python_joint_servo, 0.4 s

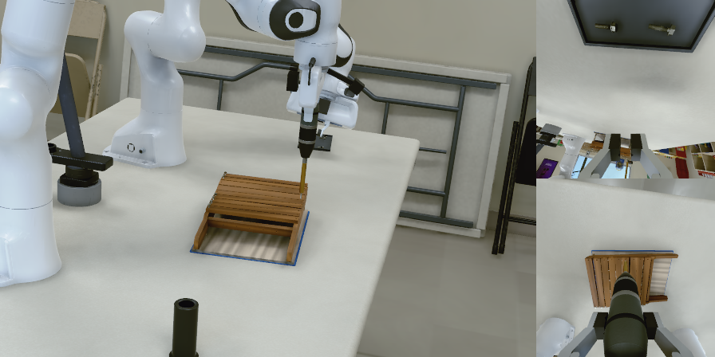R joints 17 13 25 112 -6 57 38, 517 28 278, 0 0 -100, 11 -99 0, 37. L joints -61 23 25 133 14 51 -128, 441 575 77, -11 -50 -86, 98 11 -18, 10. Camera 830 -1692 751, -21 92 -34, 97 25 8
right.servo_j([0.289, 0.224, 0.440, 1.948, -0.112, 0.989, 0.666])
right.gripper.move(0.037)
left.servo_j([-1.063, 0.393, 0.430, 2.320, 0.237, 0.888, -2.237])
left.gripper.move(0.010)

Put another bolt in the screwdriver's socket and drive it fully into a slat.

right.servo_j([0.289, 0.222, 0.440, 1.947, -0.112, 0.992, 0.665])
right.gripper.move(0.001)
left.servo_j([-1.143, 0.432, 0.419, 2.315, -0.024, 0.668, -2.824])
